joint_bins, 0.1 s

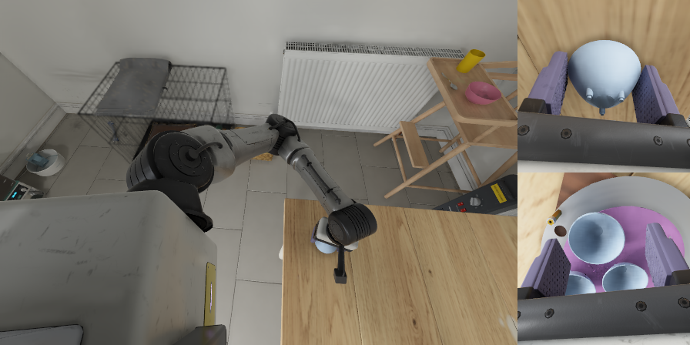R joints -19 114 -21 102 -57 53 41, 339 -561 91, -11 19 -98, 73 69 5, 77. L joints 44 43 -65 126 59 -101 -42, 375 166 26, 0 -1 -100, -91 42 0, 66. Torso joints 496. Base. Camera 165 66 628, 4 49 -87, 100 -8 0

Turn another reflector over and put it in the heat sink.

135 126 126 130 142 130 137 239 139 128 124 129 139 133 131 165 127 128 128 128
